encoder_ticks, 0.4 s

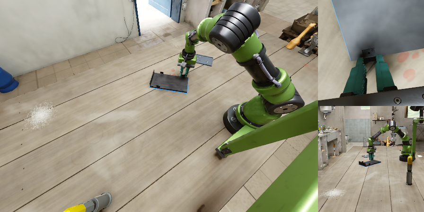R joints -50 51 -61 108 36 67 -10, 406 37 25, -1 1 -100, 71 71 0, 20. Camera 37 463 531, 43 -28 -85, -55 -84 0
1482,2627,1358,3273,2458,2811,1939,20

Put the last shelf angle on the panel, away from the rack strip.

1481,2627,1356,3274,2455,2812,1940,35
